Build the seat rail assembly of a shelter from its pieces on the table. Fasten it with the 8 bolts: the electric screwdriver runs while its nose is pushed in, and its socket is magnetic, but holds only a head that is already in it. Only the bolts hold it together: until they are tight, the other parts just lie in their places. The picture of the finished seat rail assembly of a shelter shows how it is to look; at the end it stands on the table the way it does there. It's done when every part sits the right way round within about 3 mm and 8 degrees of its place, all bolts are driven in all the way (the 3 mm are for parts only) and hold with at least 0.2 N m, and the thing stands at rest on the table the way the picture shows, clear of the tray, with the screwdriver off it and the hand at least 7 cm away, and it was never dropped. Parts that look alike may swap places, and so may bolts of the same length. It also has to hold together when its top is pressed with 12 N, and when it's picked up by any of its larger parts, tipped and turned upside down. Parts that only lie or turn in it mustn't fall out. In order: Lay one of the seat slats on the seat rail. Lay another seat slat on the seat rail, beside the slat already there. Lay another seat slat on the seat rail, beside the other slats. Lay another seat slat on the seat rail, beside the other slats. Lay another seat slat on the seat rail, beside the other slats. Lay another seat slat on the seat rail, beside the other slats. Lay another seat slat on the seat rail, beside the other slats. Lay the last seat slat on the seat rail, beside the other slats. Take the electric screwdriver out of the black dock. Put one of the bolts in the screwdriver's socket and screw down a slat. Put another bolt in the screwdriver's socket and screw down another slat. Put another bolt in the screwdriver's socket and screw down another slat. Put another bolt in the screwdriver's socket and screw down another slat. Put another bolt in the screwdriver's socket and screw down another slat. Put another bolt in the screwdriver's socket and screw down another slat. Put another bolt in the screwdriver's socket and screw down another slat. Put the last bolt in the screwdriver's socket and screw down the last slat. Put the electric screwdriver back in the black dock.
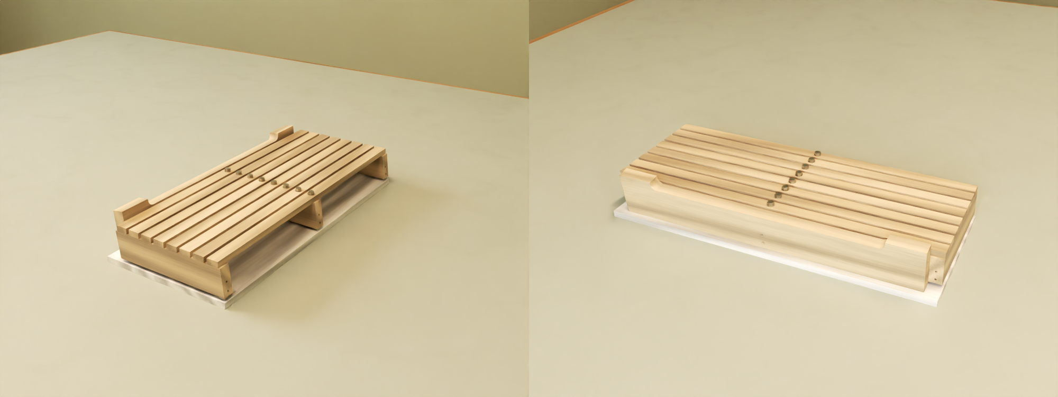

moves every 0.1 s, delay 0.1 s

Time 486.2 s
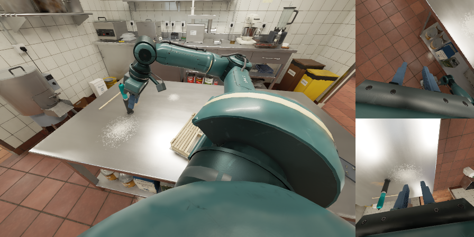C542 R454572349460591505486500401030e549539353 L370571226479591536585500552040e404529134 E444542

R537518514501498492500
R541522517501497491500
R543524518501497490500
R543523519501498490500
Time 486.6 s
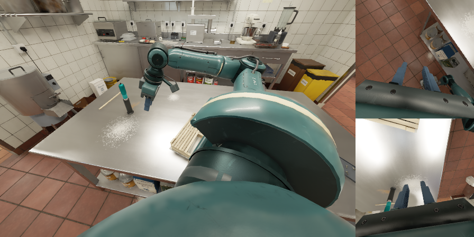C542 R469579355470595506489502401030e560540349 L370571226479591536585500552040e404529134 E444542

R543521519500498490500
R543520519500498490500
R543521519500497490500
R544523519501497490500
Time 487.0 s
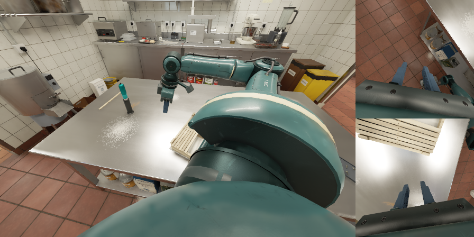C542 R487588363484599505493504400030e570539343 L370571226479591536585500552040e404529134 E444542

R545523519501498490500
R544522518500498490500
R544521520500497490500e511500491
R544521520500497490500
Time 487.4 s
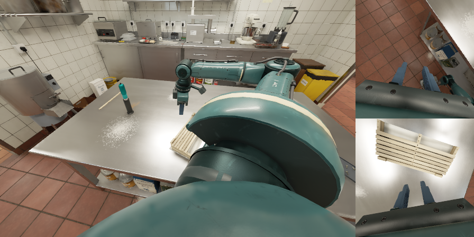C542 R504597370496600505497505400030e576538338 L370571226479591536585500552040e404529134 E444542

R542520520500498490500
R541520519500498490500
R541520519500497490500
R542519518499497490500
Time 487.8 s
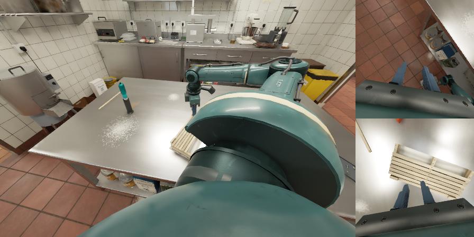C542 R524606379512599505502504400030e579536335 L370570226479591536585500552040e404529134 E444542

R543519517499498490500
R542519517500498490500
R542521518500497490500
R542522518499497491500
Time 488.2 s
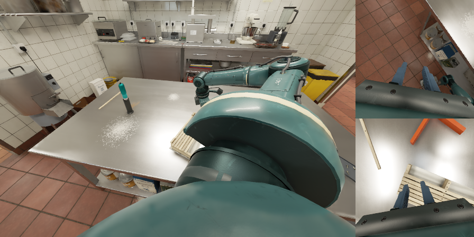C542 R542615386526596504506503400030e579535335 L370570226479591536585500552040e404529134 E444542

R539520516499498491500
R532516514499498492500
R523511510500499495500
R515506506500499497500
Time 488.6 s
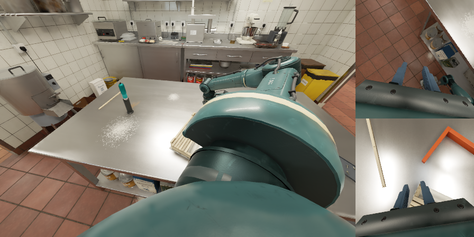C542 R558623393538592503510499400030e577536338 L370570226479591536585500552040e404529134 E444542

R507503503
R502501501500500499500
hold
hold
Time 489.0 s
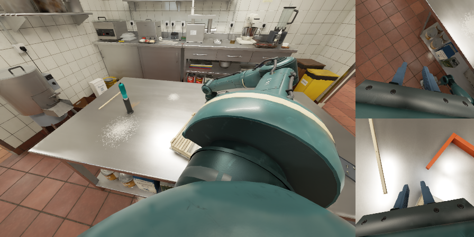C542 R562625395541591504511499401030e576537338 L370570226479591536585500552040e404529134 E444542

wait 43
R500500500500500500496
R500500503
R501502507
R501503514
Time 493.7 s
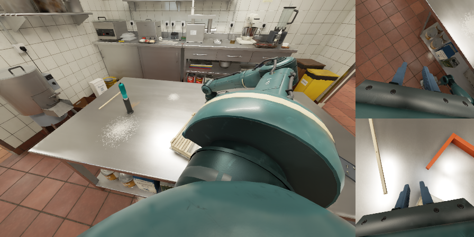C542 R563625395541591503510499401026e576537339 L370570226479591536585500552040e404529134 E444542

R501505521500499500500
R501506529
R502507534
R503508536501499500500
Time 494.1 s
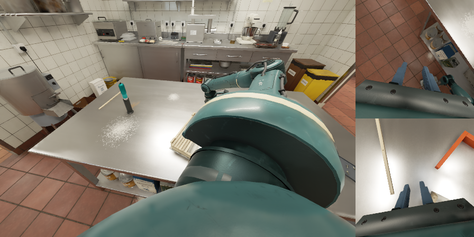C542 R563627404541591503511499401026e570540343 L370570226479591536585500552040e404529134 E444542

R503508534e468514516
R502508530
R501508526
R500510519
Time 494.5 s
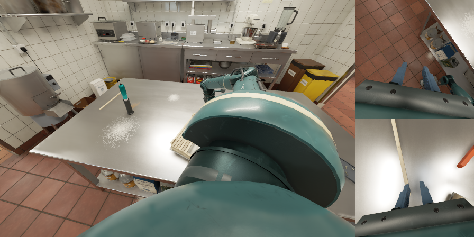C542 R564632418541591504512499401026e557549349 L370572226479591536585500552040e404530134 E444542

R500510511501499500500
R501510505
R501509501
R500507500
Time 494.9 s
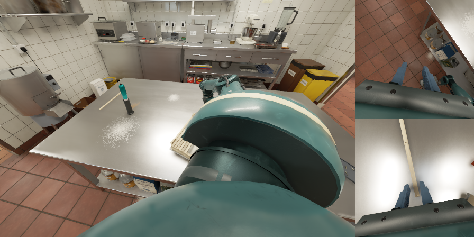C542 R565636423541591505512500401026e548556352 L370572226479591536585500552040e404530134 E444542

R500505500
hold
hold
R500500501500500500474
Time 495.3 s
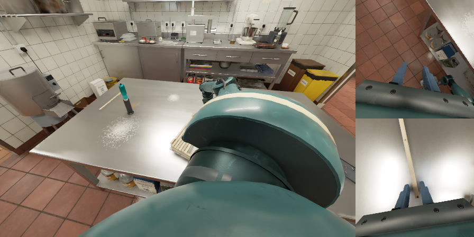C542 R564638423541591505513500401026e546557352 L370572226479591536585500552040e404530134 E444542

hold
R500500500
hold
hold
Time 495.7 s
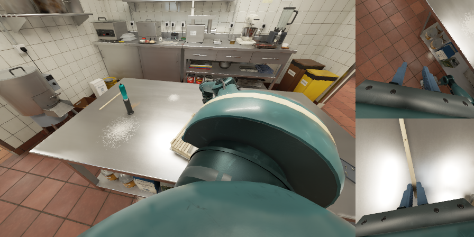C542 R564638424540591505513500401011e546558352 L370572226479591536585500552040e404530134 E444542

hold
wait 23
R500497500
R500494499
R500486499
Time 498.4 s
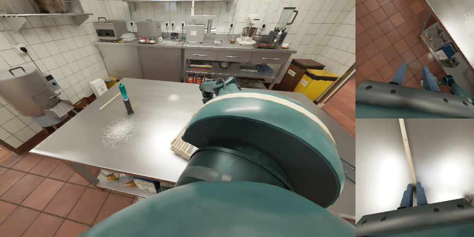C542 R565638423541591505513500401010e546557352 L370572226479591536585500552040e404530134 E444542

R500478500
R498472499
R494470495
R487471489
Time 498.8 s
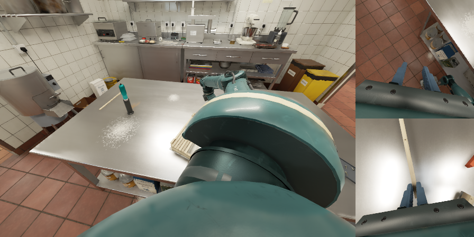C542 R564628423541591505513500401010e552551351 L370572226479591536585500552040e404530134 E444542

R480475484
R472480478
R466484474
R462485471
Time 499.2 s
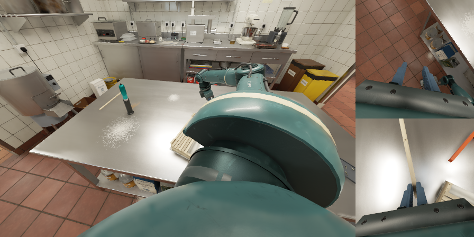C542 R554618415541591506513500401010e562544348 L370572226479591536585500552040e404530134 E444542

R461485470
R460486470
R460486471
R459486472
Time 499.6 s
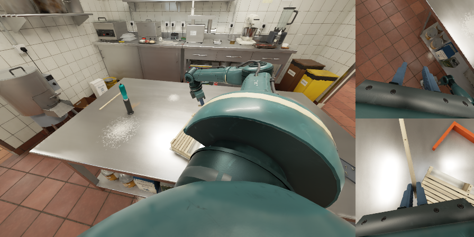C542 R538611403541591506513501401010e565542346 L370572226479591536585500552040e404530134 E444542

R459485471
R460485470
R461485469
R461486470
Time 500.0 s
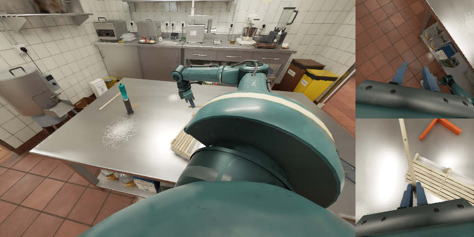C542 R521605391541591506513500401010e562542347 L370572226479591536585500552040e404530134 E444542

R461486472
R462486472e477501509
R462486471 Le500500500
R462486471e473500509
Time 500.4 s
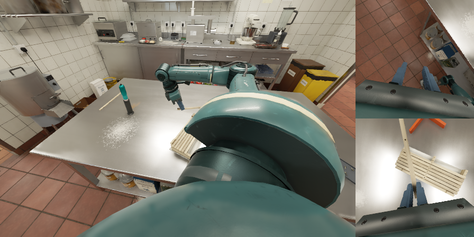C542 R504599378541591505513500401010e555545351 L370573226479591536585500552040e404530134 E444542

R463485472 Le500503500
R462483472499500500500e468496508
R463485471e466491507 Le500503500
R462484471e464484506
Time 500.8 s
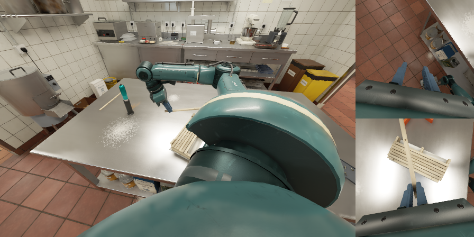C542 R488593366541591505513500401010e543546354 L370574226479591536585500552040e404531134 E444542

R462486470e463486504 Le500503500
R462486470e461485502
R462485470e460486499 Le500503500
R462484470e460480496
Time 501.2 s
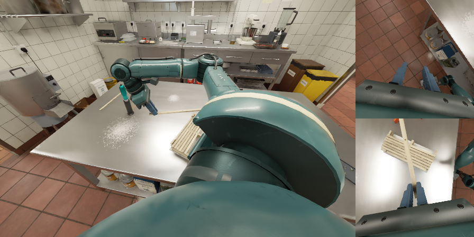C542 R472587354541591505513499401010e527540356 L370574226479591536585500552040e404531134 E444542

R462486471e459475493
R462484472e459469489
R462485472e459466484
R462486471e460467479
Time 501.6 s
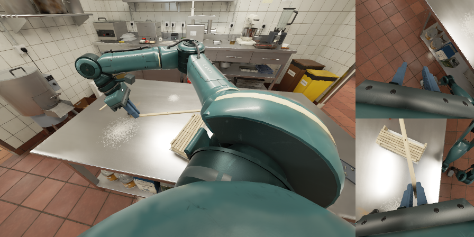C542 R456580341541591505513499401010e509528353 L370573226479591536585500552040e404530134 E444542

R462484470e460467475
R465485473e464475475
R469489477
R476492483
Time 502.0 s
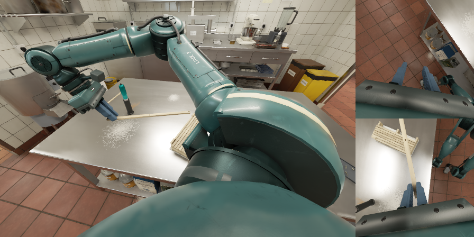C542 R440572330541591505513500401010e493514344 L370572226479591536585500552040e404530134 E444542

R484494489
R492496494
hold
hold
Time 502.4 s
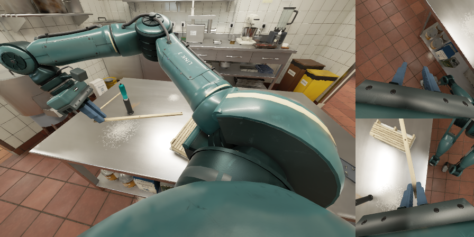C542 R434570325541591505513499401010e485513339 L370572226479591536585500552040e404530134 E444542

hold
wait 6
B499499495
B497498484
B494496470
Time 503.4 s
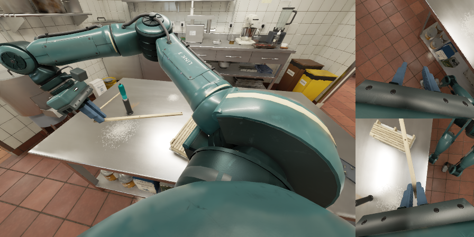C542 R434570325541591505513499401010e485513339 L370572226479591536585499552040e404530134 E444542

B492493456
B490491445
B488491436
B486490429
